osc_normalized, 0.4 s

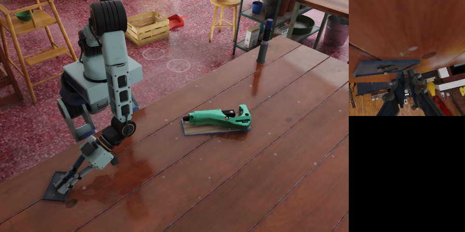R 365 -364 36, -4 -89 -46, 100 -4 0, 11. Base. Camera 1043 -471 880, -56 49 -68, 66 75 0

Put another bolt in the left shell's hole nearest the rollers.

[0.102, 0.336, 0.246, 0.225, 0.117, 0.139, 1.00, 0.000, 0.000, 0.000]
